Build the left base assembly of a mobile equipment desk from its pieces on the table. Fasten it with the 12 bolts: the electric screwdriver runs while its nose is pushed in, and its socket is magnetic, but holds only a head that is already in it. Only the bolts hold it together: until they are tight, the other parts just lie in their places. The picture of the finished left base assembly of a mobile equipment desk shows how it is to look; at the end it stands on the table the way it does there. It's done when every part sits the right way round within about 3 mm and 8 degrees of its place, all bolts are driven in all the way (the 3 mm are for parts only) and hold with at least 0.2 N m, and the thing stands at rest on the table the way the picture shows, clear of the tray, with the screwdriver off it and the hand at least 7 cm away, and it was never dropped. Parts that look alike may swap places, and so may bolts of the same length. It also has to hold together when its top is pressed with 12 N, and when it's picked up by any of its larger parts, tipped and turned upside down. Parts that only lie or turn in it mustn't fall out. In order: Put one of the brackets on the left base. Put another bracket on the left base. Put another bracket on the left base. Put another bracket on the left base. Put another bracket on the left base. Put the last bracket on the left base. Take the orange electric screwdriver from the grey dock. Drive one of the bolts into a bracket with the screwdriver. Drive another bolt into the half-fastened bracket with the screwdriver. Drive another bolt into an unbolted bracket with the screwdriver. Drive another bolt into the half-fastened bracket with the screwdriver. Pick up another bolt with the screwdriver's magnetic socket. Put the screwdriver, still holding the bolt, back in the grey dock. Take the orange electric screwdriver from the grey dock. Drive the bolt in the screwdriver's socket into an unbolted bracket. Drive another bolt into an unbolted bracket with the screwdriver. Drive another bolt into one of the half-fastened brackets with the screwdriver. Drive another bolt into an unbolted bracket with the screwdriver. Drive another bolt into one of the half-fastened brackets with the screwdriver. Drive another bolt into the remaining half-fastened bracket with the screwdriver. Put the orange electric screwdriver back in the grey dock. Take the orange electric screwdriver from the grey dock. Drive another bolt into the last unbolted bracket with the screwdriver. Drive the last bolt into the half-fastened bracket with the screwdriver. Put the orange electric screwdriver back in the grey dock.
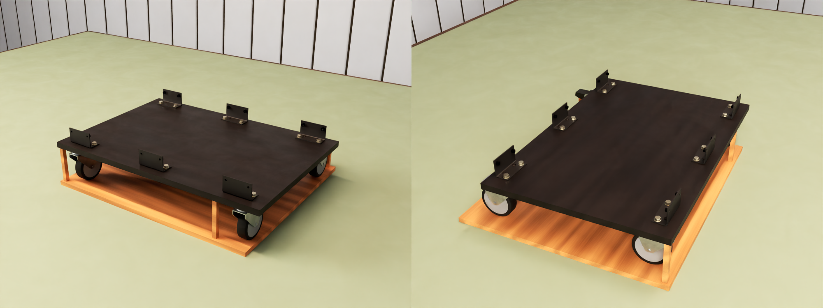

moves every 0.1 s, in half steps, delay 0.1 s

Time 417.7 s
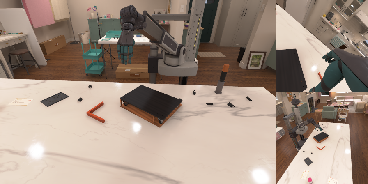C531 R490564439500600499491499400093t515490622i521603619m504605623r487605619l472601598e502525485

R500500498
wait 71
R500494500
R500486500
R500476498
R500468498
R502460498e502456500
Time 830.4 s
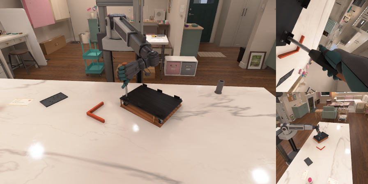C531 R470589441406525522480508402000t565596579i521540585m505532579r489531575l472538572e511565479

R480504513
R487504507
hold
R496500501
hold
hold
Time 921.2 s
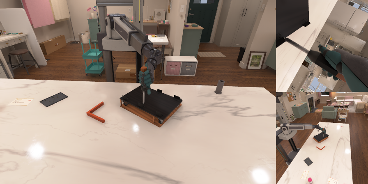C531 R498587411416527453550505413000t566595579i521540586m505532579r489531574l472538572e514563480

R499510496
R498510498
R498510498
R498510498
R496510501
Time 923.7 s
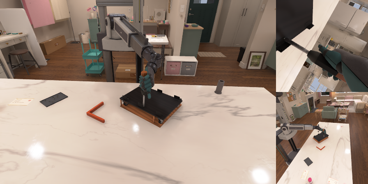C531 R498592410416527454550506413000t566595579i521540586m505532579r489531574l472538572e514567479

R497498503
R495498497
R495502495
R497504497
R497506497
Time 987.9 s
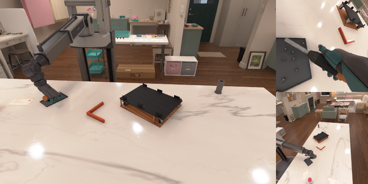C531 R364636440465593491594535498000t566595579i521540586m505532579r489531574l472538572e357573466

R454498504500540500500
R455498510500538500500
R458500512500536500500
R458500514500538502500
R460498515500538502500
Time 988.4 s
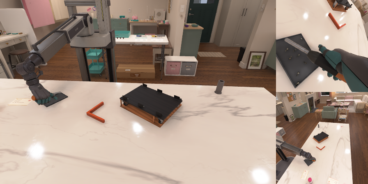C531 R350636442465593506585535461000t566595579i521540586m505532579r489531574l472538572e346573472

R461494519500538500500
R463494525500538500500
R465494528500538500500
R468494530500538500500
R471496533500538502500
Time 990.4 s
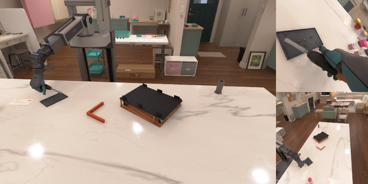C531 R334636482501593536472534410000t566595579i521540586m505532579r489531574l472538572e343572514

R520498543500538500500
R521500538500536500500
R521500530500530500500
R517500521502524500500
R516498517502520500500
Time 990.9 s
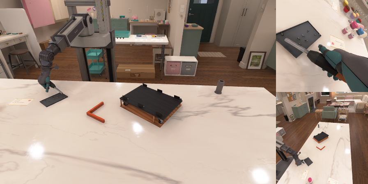C531 R340636493512594533444534424000t566595579i521540586m505532579r489531574l472538572e351571523

R516498515500520500500
R518500516500520500500
R518500516500520500500
R518498516500522498500
R518498516500520498500
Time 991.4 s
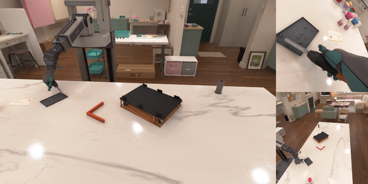C531 R345636498518594530430534437000t566595579i521540586m505532579r489531574l472538572e356571526

R512498509500512500500
R504500501500506500500
hold
hold
hold
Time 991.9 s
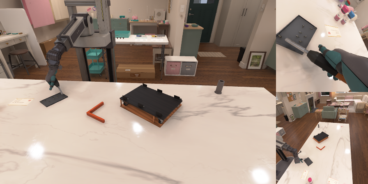C531 R348637500522594528424534445000t566595579i521540586m505532579r489531574l472538572e359571528

hold
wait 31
R505504495
R509512488
R513516485
R513516485
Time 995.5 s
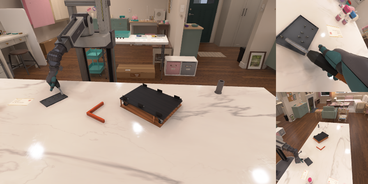C531 R350638499522593528424534445000t566596579i521540586m505532579r489531574l472538572e360572527

R509510488
R506502488
hold
R501500496
R502500498
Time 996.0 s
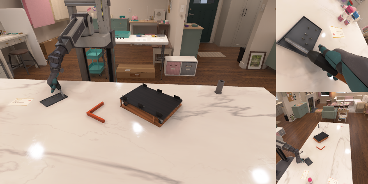C531 R352640496522593528424534445000t566596579i521540586m505532579r489531574l472538572e362574524

R504498499
hold
R502498500
hold
R500498502
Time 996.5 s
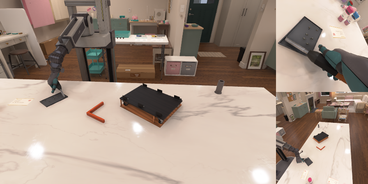C531 R353640496522593528424534445000t566596579i521540586m505532579r489531574l472538572e363574524

hold
R500498500
R503496503500504500500
R507494511498510498500
R519494520498522498500
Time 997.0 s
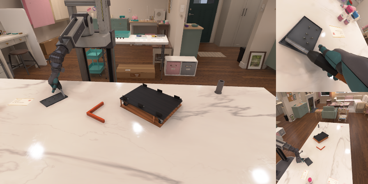C531 R354640497523594527423534447000t566596579i521540586m505532579r489531574l472538572e363574524

R533496529500532498500
R542494529500536500500
R545492525500538500500
R546492520500538498500
R545492518500538498500
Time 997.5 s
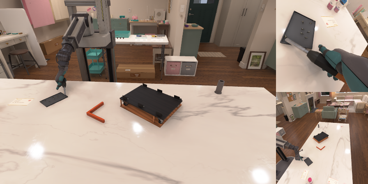C531 R364639504530594517410534472000t566596579i521540586m505532579r489531574l472538572e371573530

R545492516502538500500
R544492513502538500500
R535494508500532498500
R526496506500522498500
R515496503502512500500
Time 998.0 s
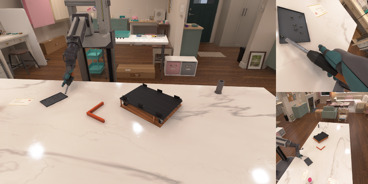C531 R375637508535594506406535503000t566596579i521540586m505532579r489531574l472538571e381571531

hold
Rl500499498
hold
hold
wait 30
R493502495498496500500
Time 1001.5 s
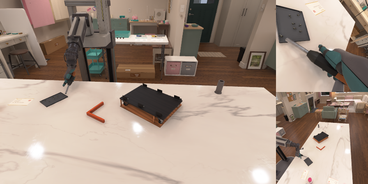C531 R377637508535593506406535506000t566596579i521540586m505532579r489531574l472538571e383571530

R485510487498490500500
R481516480498488498500
R483516481500490498500
R488510484500494500500
R493502489
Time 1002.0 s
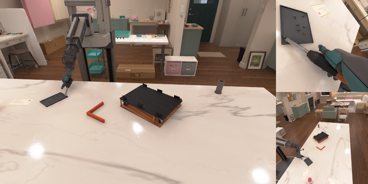C531 R374641505535593508407536498000t566596579i521540586m505532579r489531574l472538571e380574528

R505498493498504500500
R517498494498514500500
R527498494500524500500
R533498490500530500500
R534498486500532500500
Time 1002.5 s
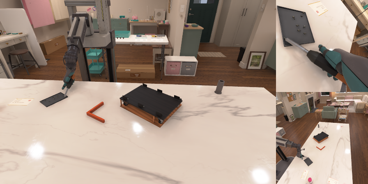C531 R378641503536593503407535510000t565596579i521540586m505532579r489531574l472538571e382575525

R529498483500532500500
R516498482500524500500
R497498478
R482498473
R474498467
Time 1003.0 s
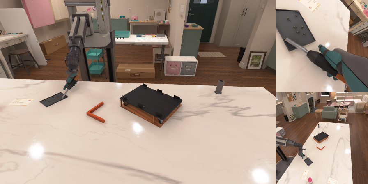C531 R382641497535593496411535528000t566596579i521540586m505532579r489531574l472538571e387575519

R471498463
R471498463
R471498463
R473500461
R471500462
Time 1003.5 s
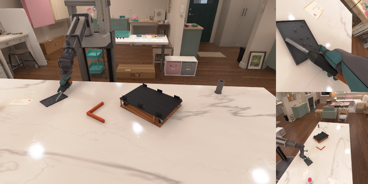C531 R375641488536593497411535528000t566596579i521540586m505532579r489531574l472538571e381575510

R471500463
R474498469
R479498478
R484498485
R489498488
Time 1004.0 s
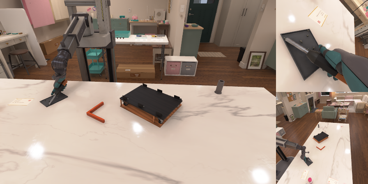C531 R368641479536593496411535528000t565596579i521540586m505532579r489531574l472538571e375576500

R492500492
R495500495
R495498497
R497498497
hold
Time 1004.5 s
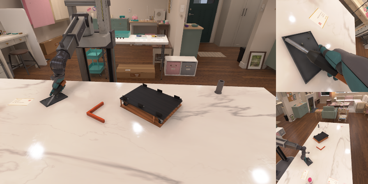C531 R367641478536593496410535527000t565596579i521540586m505532579r489531574l472538571e374576499

R497500497
R497502495
R498502492
R500502492
R502502489
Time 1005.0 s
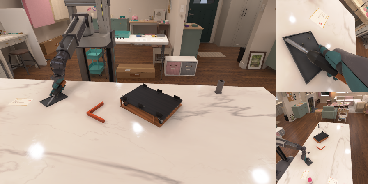C531 R367641478535593496410535527000t565596579i521540586m505532579r489531574l472538571e375577499

R502502489
R499502488
R500502490
hold
R498502492
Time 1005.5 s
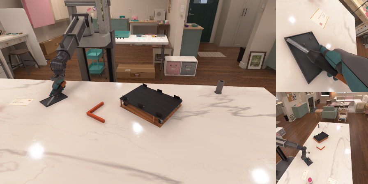C531 R368641476535594495411535528000t565596579i521540586m505532579r489531574l472537571e375577498

hold
hold
hold
R500500498
R498500500
